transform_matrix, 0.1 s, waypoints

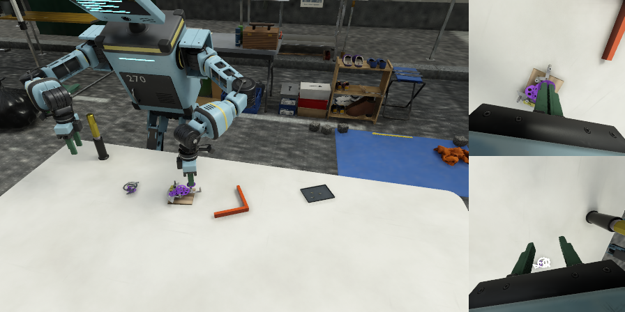R 540 -106 175, 0 0 -100, -95 -32 0, 48. L 532 359 76, 1 -3 -100, 93 37 0, 2. Base. Camera 1324 721 818, -79 -19 -59, -23 97 -1
right matrix: 0.324 -0.946 0.002 0.540 -0.946 -0.324 0.003 -0.106 -0.003 -0.003 -1.000 0.175; gripper: 0.048
left matrix: -0.369 0.930 0.007 0.532 0.929 0.369 -0.026 0.359 -0.027 -0.003 -1.000 0.076; gripper: 0.002
base: 0.000 0.000 0.000

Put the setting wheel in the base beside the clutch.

right matrix: 0.323 -0.946 0.003 0.540 -0.946 -0.323 0.001 -0.106 0.000 -0.003 -1.000 0.175
left matrix: -0.364 0.931 0.015 0.531 0.931 0.364 -0.018 0.358 -0.022 0.008 -1.000 0.061; gripper: 0.000
